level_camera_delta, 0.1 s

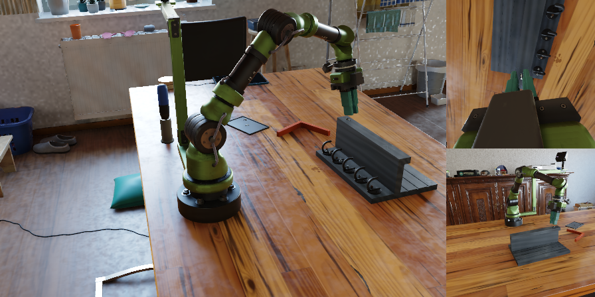R 366 532 1328, 15 97 -20, -79 0 -61, 13. Camera 1447, -2 44 90, 100 4 0

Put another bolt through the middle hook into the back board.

R499501501490500492500
